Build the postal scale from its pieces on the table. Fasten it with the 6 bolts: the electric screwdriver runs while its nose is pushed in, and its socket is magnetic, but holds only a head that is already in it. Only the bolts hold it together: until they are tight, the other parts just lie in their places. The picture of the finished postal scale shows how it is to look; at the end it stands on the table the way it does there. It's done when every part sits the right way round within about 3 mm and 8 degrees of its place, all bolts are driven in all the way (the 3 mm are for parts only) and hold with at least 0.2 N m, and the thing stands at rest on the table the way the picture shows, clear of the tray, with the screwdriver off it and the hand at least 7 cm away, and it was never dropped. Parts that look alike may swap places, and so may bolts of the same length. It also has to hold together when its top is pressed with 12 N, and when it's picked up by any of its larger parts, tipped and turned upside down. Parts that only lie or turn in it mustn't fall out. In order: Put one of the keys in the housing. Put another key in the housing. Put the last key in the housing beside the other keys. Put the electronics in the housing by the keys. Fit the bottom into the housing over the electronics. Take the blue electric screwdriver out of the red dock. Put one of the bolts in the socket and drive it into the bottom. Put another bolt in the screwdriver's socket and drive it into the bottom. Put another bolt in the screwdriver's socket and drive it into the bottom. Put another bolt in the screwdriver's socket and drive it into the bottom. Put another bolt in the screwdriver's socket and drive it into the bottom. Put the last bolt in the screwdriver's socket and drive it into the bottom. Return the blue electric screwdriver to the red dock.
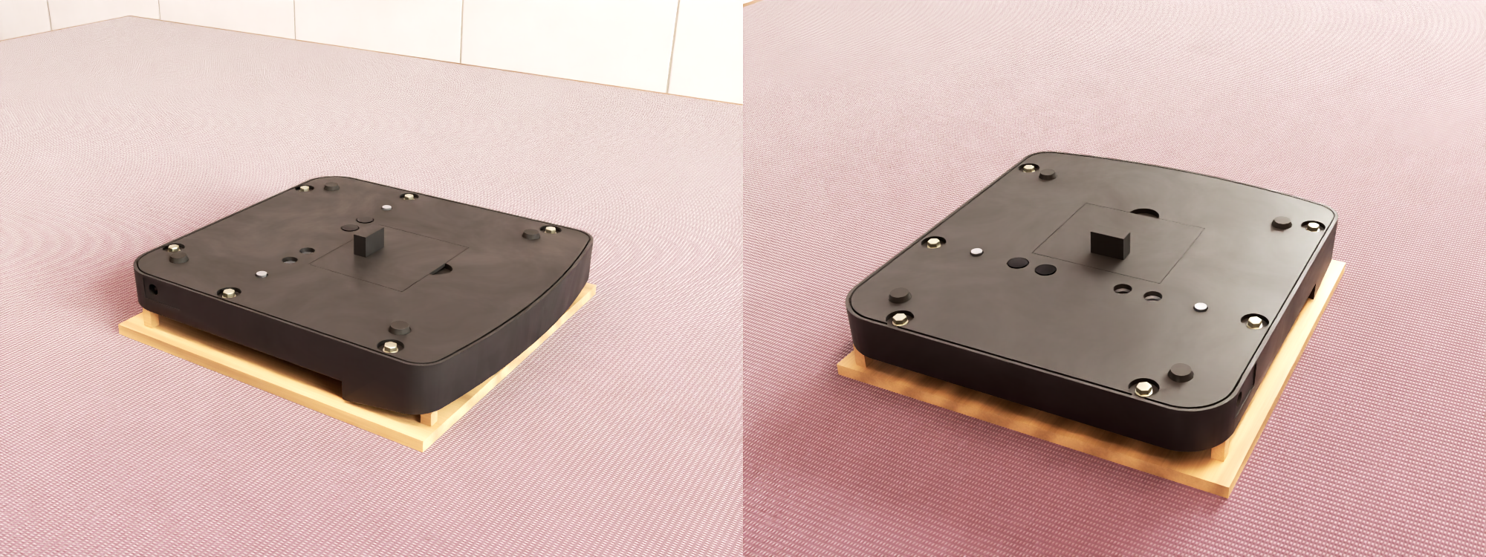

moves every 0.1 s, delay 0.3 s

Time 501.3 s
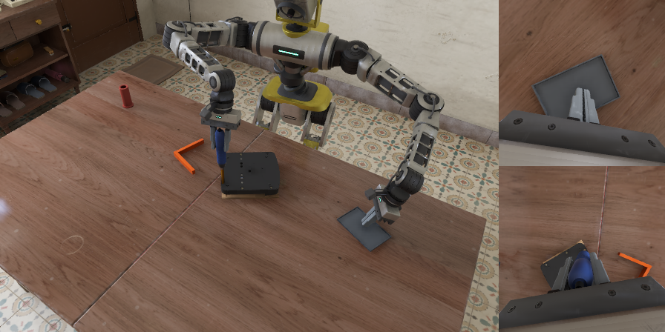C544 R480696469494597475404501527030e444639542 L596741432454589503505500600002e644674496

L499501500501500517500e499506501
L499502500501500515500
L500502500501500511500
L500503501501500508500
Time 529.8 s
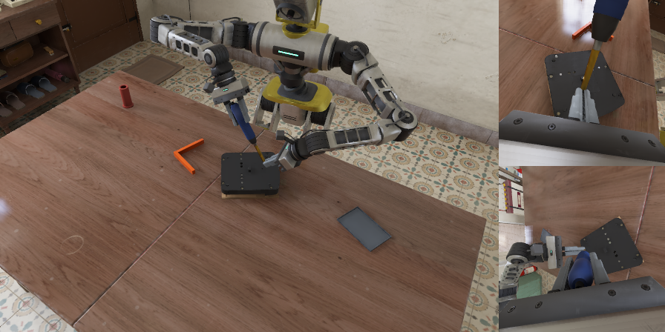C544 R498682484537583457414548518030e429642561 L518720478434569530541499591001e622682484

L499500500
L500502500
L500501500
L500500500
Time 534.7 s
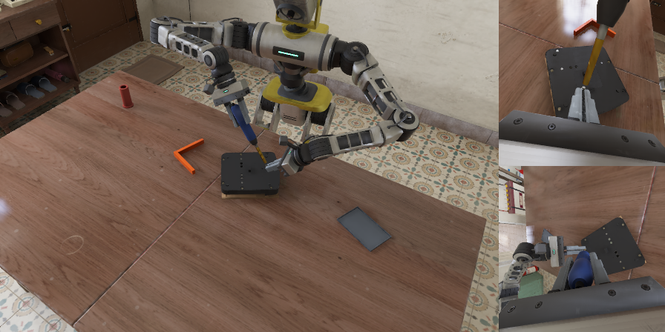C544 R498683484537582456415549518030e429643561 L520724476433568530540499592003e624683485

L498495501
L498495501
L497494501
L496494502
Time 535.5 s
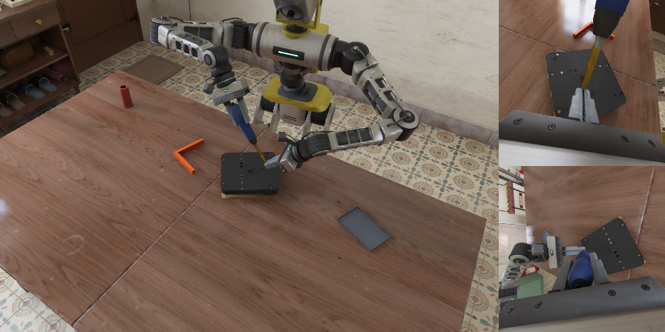C544 R498683484537582456415549518030e429643561 L518721477434569530540499592002e623681484

L498495501
L497495501
hold
L497495501
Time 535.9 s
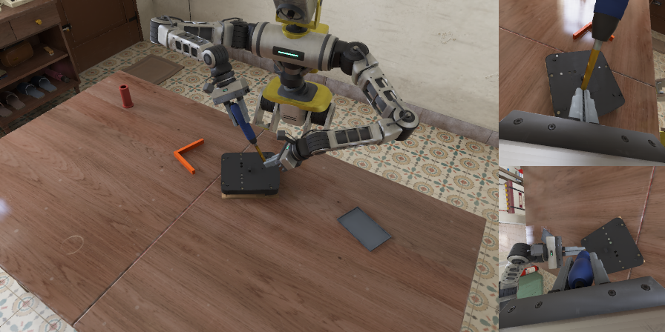C544 R498683484537582456415549518030e429643561 L518720478434569530540499592002e623681484

L497494501
hold
hold
L497495501
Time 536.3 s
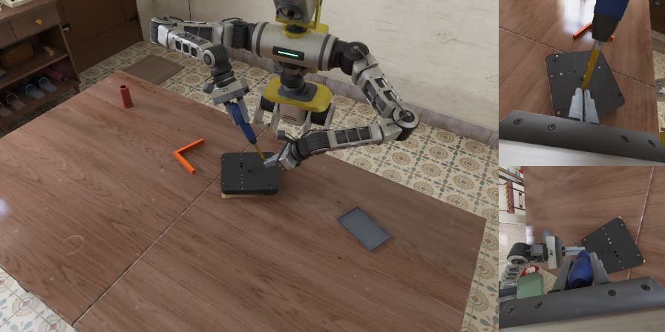C544 R498683484537582456415549518030e429643561 L518720477434569530540499592002e623681484

hold
hold
hold
R500499500500500500500 L500500500500500500500
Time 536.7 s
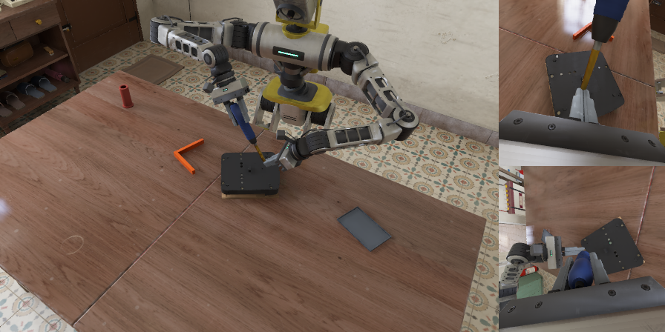C544 R498683484537582456414548518030e429643561 L518719477434569530540499592000e623681483

hold
hold
hold
hold
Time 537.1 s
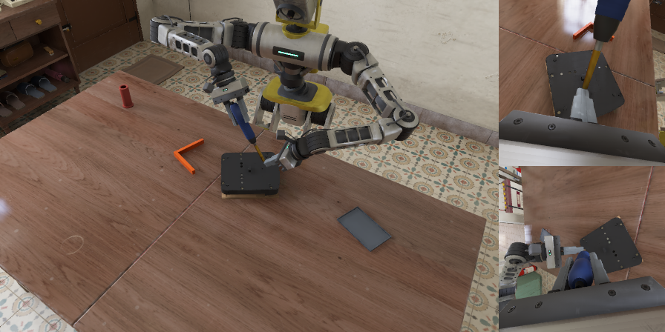C544 R498682484536583457414547519030e429642561 L518719477435570529540499592000e623681483

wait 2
L501501500500500501500
L504503498500500502500
L506505497501500502500
L506506497
L504506499
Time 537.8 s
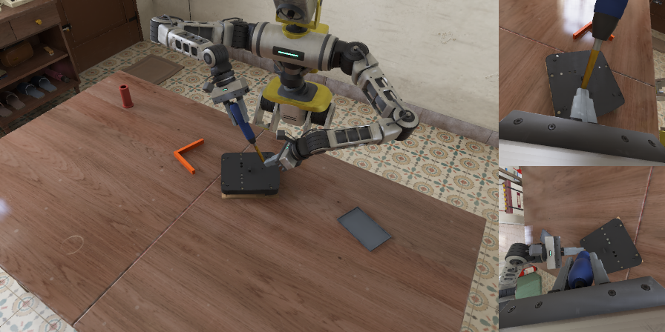C544 R498683484536582456414548519030e429643561 L519720477434569529540500591000e624681484

L503505499
hold
L501501500
hold
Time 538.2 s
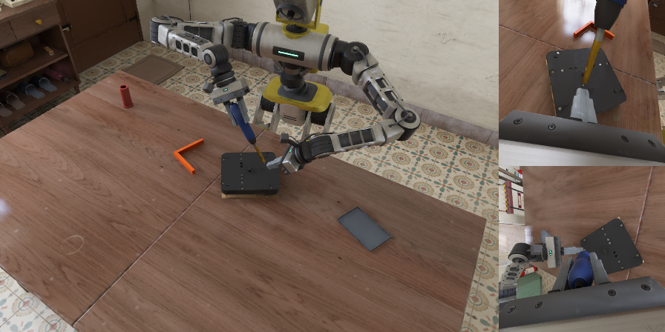C544 R498683484536582456414548519030e429643561 L520722476433568530540499591000e625682485

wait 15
R500498501 L501500500
R500495503500499501500 L503500499
R501492506500498503500 L506501498
R514498515501494509500 L509501496500499500500
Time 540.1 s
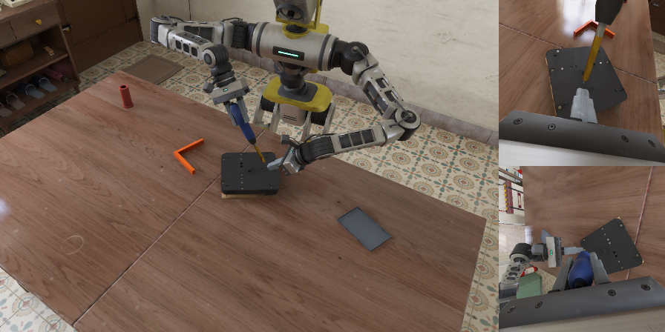C544 R498682484536582456414548519030e429643561 L521723476433568530540499591000e625682485

R528506524502489516500 L511500496499498499500
R534510527503487520500 L514497497499495498500
R535511527504486520500 L516494499498492496500
R533512527505486518500e535477472 L514493501498491496500
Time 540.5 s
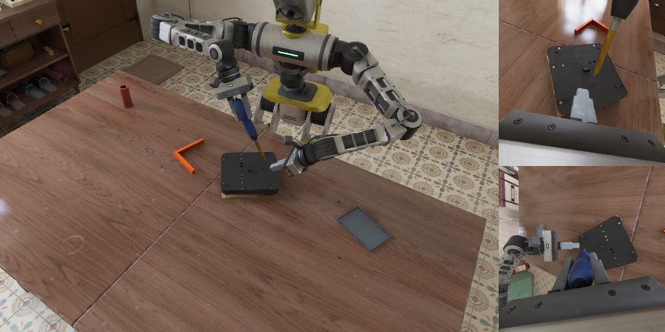C544 R504682491528588461407535511030e432638558 L524723475433569529539499592000e628682486

R529511525506487516500 L511493501499492497500
R521508518505490511500 L508494500499494497500
R513506510503494506500 L505496500499496498500
R505503504501497503500
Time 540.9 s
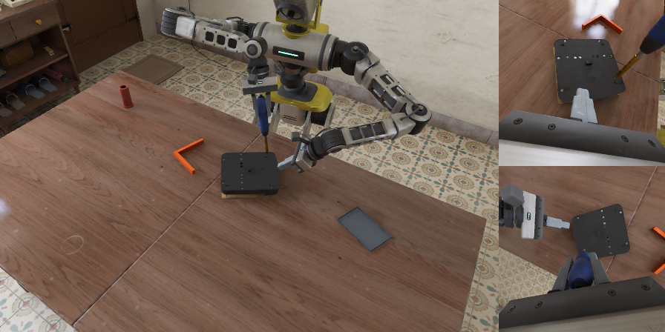C544 R518688502508595471401506492030e447628546 L530720475434573519527500596000e635678489

hold
R500499500 L500500500
hold
hold
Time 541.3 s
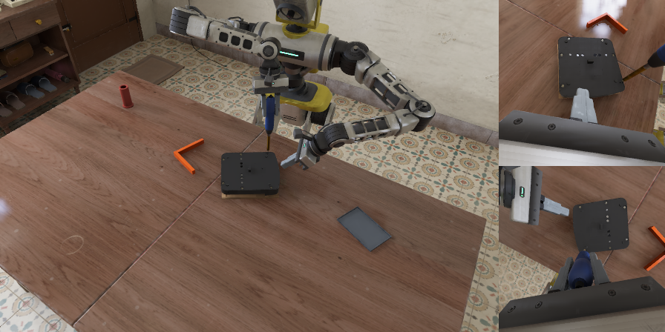C544 R521690505504597474401500486030e451627542 L532719475434574516524500597000e636676490

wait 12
R500500501
R500501504
R499503506
R499504504
R500504502
R500504501
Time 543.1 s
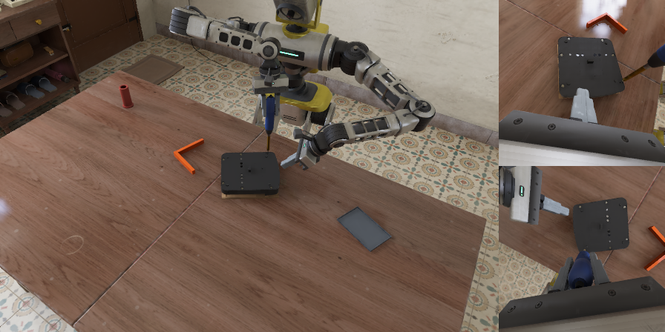C544 R521690506504597474401501486030e451627543 L532719475434574516524500597000e636676490

R500505500
R500505500
R501505501
R500505500
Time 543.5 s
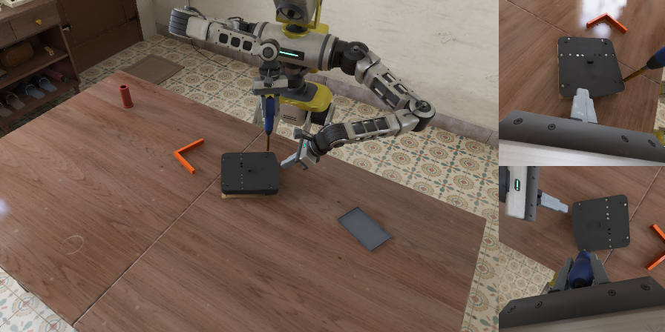C544 R521692507504596474401501486030e451628542 L532719475434574516524500597000e636676490

R499504499
R499505499
R500506499
hold
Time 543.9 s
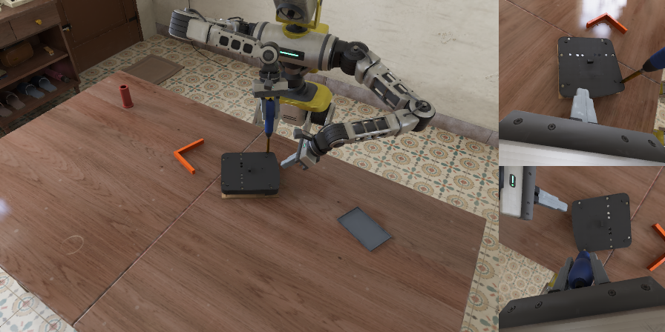C544 R521694507504597474401501486030e451629542 L532719475434574516524500597000e636676490

R500505500
hold
hold
hold
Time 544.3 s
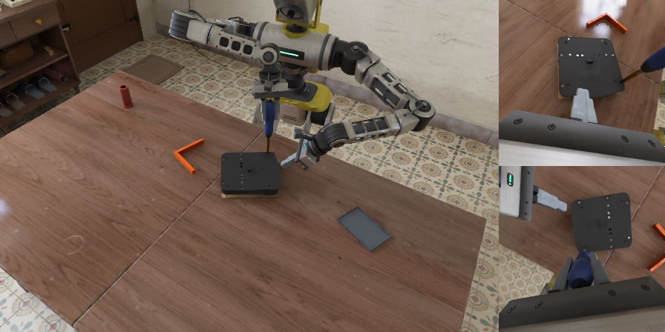C544 R521695506504597474401500486030e451629541 L532719475434574516524500597000e636676490

R500503500
hold
R500503501
hold
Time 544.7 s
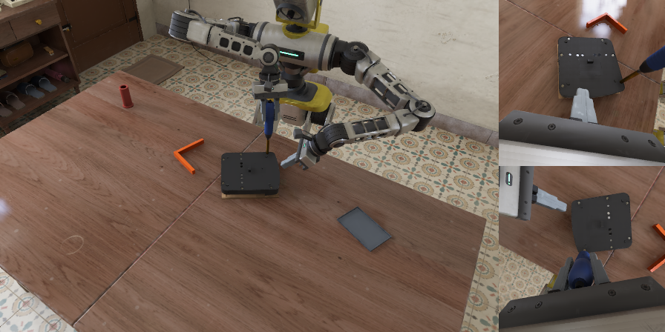C544 R521696506504596474401500486030e451629541 L532719475434574516524500597000e636676490

hold
hold
hold
hold
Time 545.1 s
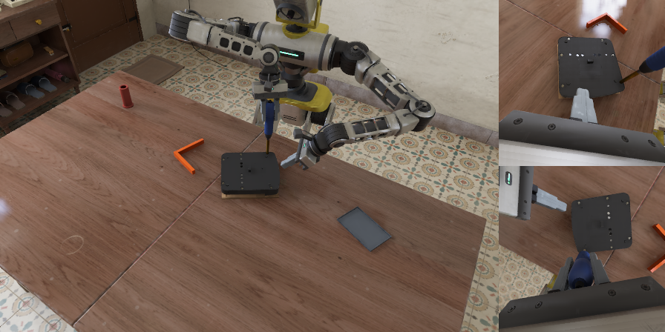C544 R521696507504596473401500486030e451629541 L532719475434574516524500597000e636676490

hold
hold
hold
R500503500 L498502500
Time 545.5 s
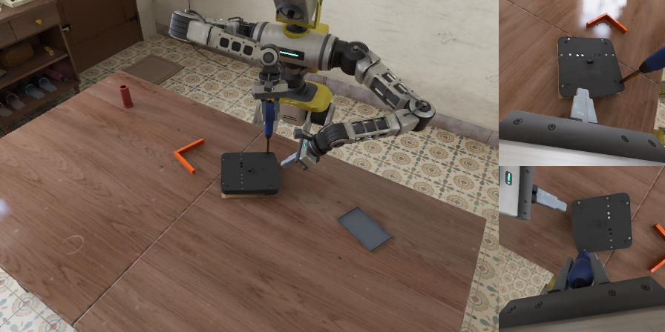C544 R521696507504596473401500486030e451629541 L532719475434574516524500597000e636676490

R500504500 L491506501500500499500
R500505500 L483513504
R500505500 L475521507
R499505500 L475526507
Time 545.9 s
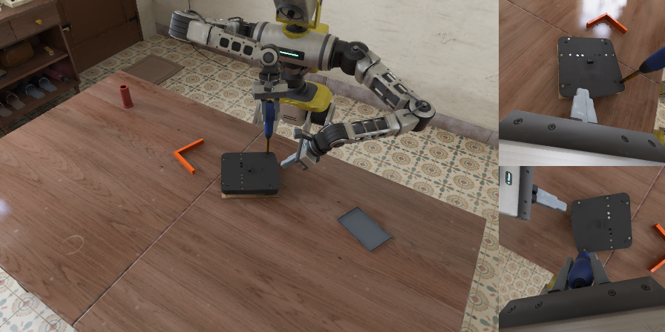C544 R521696506504596474401500486030e451630541 L530720475435574516524500597000e634677489

L483526503
L494522500
R500505500 L499514500
L500508500
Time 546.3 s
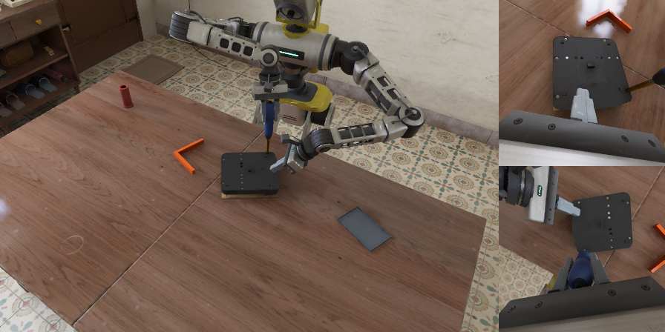C544 R521697506504596474401501486030e451630541 L521730477435574516524500597000e626683486

L500505500
L500504500
R499505500
hold
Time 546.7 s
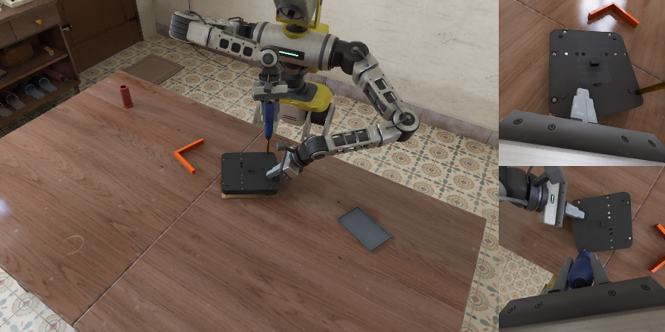C544 R521697506504596474401500486030e451630541 L520734478435574516524500597000e626685486

R500505500
hold
R500505500
hold
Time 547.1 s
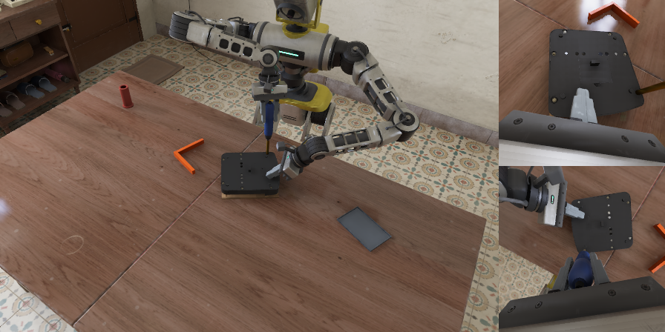C544 R521697506504596474401500486030e451630541 L520734478435574516524500597000e626685486

hold
hold
hold
hold
